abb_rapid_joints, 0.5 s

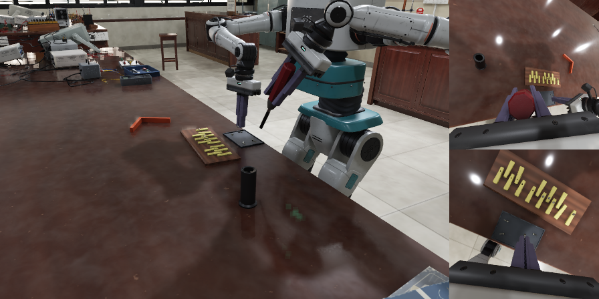R joints 83 21 -99 109 -104 80 73, 388 -32 54, 7 2 -100, 28 -96 0, 2. L joints 84 81 -73 121 -79 67 -131, 448 262 238, 36 -42 -83, 7 -88 48, 33. Torso joints 335. Base. Camera 973 1037 489, -40 -82 -40, -90 44 0
T_ROB_R: MoveAbsJ [82.9,21.1,-98.8,108.9,-104.0,80.1,73.4], vmax, fine, tool0;
T_ROB_R: g_MoveTo 1.6;
T_ROB_L: MoveAbsJ [84.0,81.2,-72.8,120.9,-79.1,67.0,-131.0], vmax, fine, tool0;
T_ROB_L: g_MoveTo 33.4;
Set_torso [335.1];
Set_base [0.0,0.0,0.0];

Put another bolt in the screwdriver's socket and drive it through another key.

T_ROB_R: MoveAbsJ [84.3,23.5,-99.8,109.9,-103.0,75.3,36.5], vmax, fine, tool0;
T_ROB_R: g_MoveTo 0.0;
T_ROB_L: MoveAbsJ [84.1,80.8,-72.6,121.5,-79.5,67.0,-129.8], vmax, fine, tool0;
T_ROB_L: g_MoveTo 0.0;
Set_base [-0.1,0.1,0.0];
